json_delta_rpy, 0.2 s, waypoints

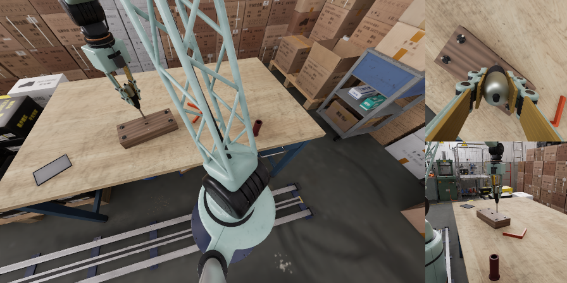R 654 -151 212, 0 -1 -100, 0 -100 1, 35. Base. Camera 16 148 668, 29 -49 -82, -86 -51 0

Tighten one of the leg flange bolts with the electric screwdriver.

{"arm": {"position": {"x": -0.1, "y": 0.0, "z": -3.3}, "rotation": {"roll": -0.1, "pitch": -0.1, "yaw": 0.0}, "grip": 0.13}, "base": {"forward": 0.1, "left": 0.0, "turn_left": 0.0}}
